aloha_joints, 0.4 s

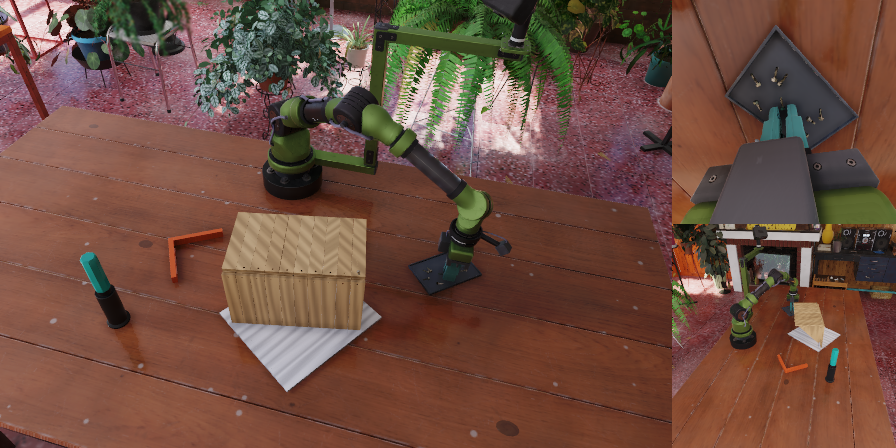R joints -47 56 29 71 -49 74 146, 239 470 16, 0 -5 -100, -100 -5 1, 11. Camera 1028 377 887, -70 -17 -70, -25 97 2
[-0.829, 0.982, 0.502, 1.232, -0.855, 1.286, 2.549, 0.12]

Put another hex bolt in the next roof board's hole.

[-0.829, 0.985, 0.501, 1.233, -0.855, 1.281, 2.551, 0.00]
